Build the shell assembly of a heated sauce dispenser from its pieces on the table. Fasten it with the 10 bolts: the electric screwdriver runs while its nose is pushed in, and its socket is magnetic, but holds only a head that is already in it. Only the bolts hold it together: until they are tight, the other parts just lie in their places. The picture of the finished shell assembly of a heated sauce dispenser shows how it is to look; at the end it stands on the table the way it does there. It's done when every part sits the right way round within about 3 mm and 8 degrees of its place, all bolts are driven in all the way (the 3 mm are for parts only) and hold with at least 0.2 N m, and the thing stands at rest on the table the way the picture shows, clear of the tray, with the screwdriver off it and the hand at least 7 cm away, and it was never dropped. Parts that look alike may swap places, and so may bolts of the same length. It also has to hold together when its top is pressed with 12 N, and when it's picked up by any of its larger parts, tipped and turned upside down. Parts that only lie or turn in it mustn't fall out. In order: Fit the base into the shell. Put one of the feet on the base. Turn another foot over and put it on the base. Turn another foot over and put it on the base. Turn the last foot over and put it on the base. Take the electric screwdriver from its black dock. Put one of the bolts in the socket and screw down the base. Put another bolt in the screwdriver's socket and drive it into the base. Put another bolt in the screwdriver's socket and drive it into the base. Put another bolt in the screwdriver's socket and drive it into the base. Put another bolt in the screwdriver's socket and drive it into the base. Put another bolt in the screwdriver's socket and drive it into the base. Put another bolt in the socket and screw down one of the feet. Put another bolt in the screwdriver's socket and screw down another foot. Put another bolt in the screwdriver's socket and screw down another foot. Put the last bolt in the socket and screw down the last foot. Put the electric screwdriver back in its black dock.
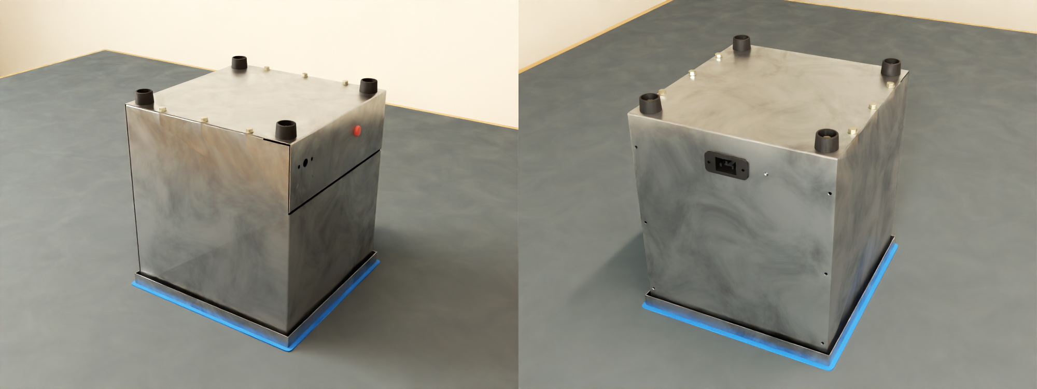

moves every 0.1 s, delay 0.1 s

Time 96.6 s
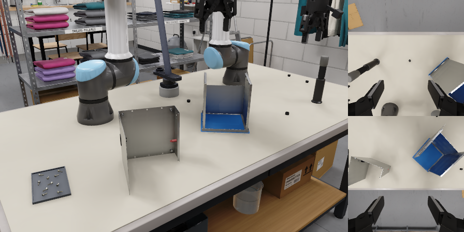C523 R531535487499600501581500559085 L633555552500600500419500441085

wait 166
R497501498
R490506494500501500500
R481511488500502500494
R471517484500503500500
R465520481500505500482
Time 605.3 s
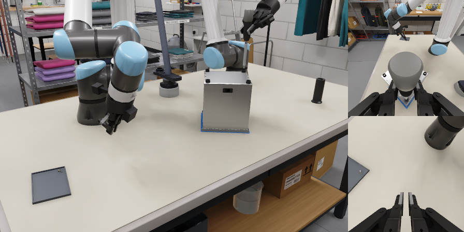C523 R451605465470588538555483582010 L569543552434557452441500581029

R466514481486491487500
R464512480487492488500
R462512478487492488500
R462515479488492489500
R461518480488493489500
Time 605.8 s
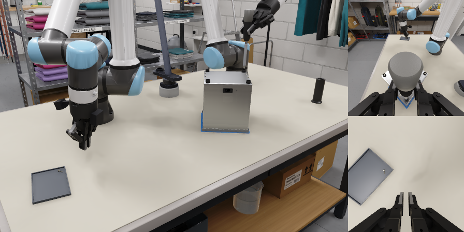C523 R431612454489598514539491592010 L569543552434557452441500581029

R464519481490494491500
R471518484493496494500
R483517491496498498500
R493517497
R499511499
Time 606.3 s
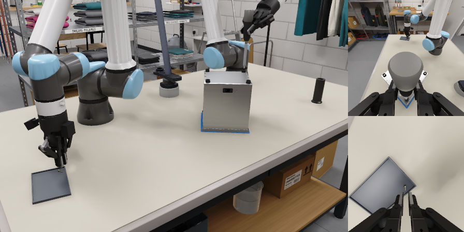C523 R417622446500600502532498595010 L569543552434557452441500581029

R500504500
hold
hold
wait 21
R499500500501500503500 L500501501
R498500501503500508500 L501503502
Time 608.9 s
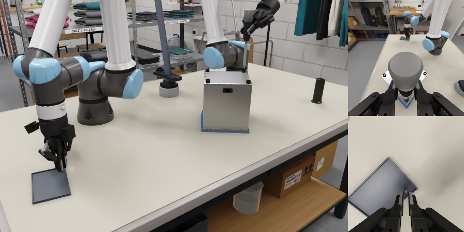C523 R417624446500600501532499595010 L569543552434557452441500581029

R497500502504500512500 L501504502
R497500501504500514500 L500503501
R497500501504500514500 L500502500
R497500501504500514500
R497501501504500513500 L500501501
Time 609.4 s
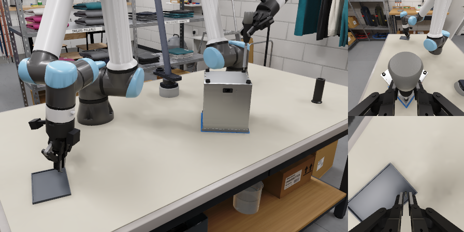C523 R415624447479597508532499595010 L569545553434557452441500581029

R497500500505500513500 L500501501
R498502500504500510500 L500501501
R499504500 L501501500
R500505500
R500503500 L500501500
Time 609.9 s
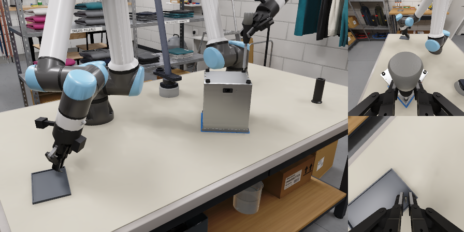C523 R414625447462591514532499595010 L570546553434557452441500581029

R501502500
R500502500500500500503 L499501500
R500501500500500500503 L500501501
R500501500500500500494 L500501501
L500501501
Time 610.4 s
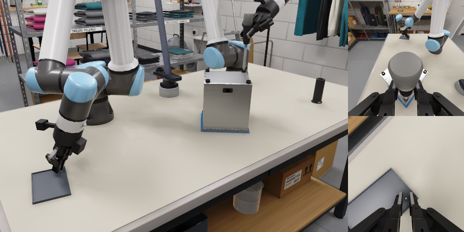C523 R414626447461591514532499595013 L569546553434557452441500581029

hold
R498501499
R494501498
R492501497
R492501497500500500504
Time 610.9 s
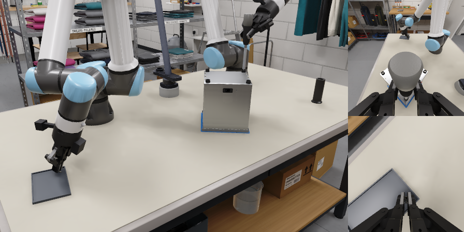C523 R413626447461591514532499595006 L569547553434557452441500581029

R494500497
hold
R499500500
hold
hold
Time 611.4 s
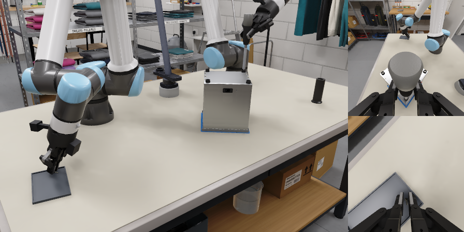C523 R410626446461591514532499595010 L569547553434557452441500581029

R500499500
R500497500
R500496500
R501497499499500497500
R503499499497500491500
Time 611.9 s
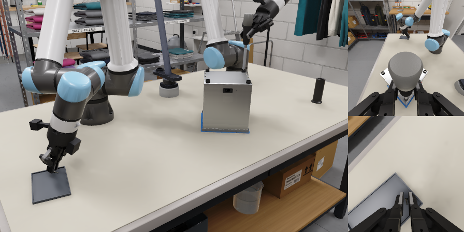C523 R410625446461591514532499595010 L569547553434557452441500581029

R504500499496500487500
R504500498496500487500 L500499500
R504500498496500487500
R504500499496500486500
R504500499495500486500
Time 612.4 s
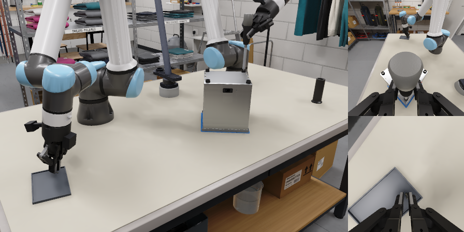C523 R412625445481598508532499595010 L569547553434557452441500581029

R504500498495500486500
R502500499497500490500
hold
hold
R500500500
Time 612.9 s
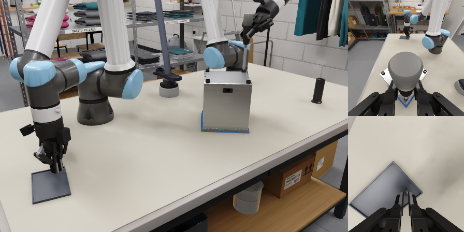C523 R414625444500600501532499595010 L569547553434557452441500581029

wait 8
R502502501500497500500
R503503501500494500503
R502504501500495500500
R500503500
R499502500
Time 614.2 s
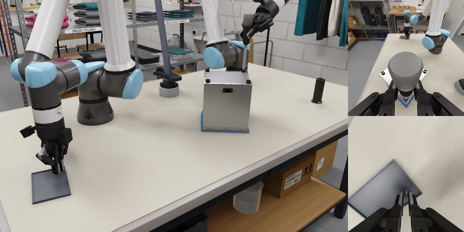C523 R415626445500600502526499596010 L569547553434557452441500581029

R498501501500500500494
R498501501
R498502501
R499502501
R499501500
